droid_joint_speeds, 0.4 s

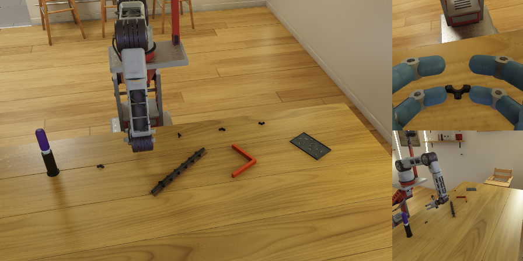R joints 4 72 97 -4 68 -82, 530 -43 45, -83 0 -56, 8 99 -13, 22, tips 18 -19 131, 18 19 130, -18 20 131, -18 -20 131. Torso joints 531. Base. Camera 1806 -79 1125, -75 17 -64, 21 98 1

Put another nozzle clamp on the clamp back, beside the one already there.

[-0.27, -0.33, 0.18, -0.18, -0.65, 0.89, 0.83, 0.000, 0.000, 0.000, 0.000, 0.000, 0.000, 0.000, 0.000, 0.003, 0.000, 0.000, 0.000, 0.000, 0.000, 0.000, 0.000]
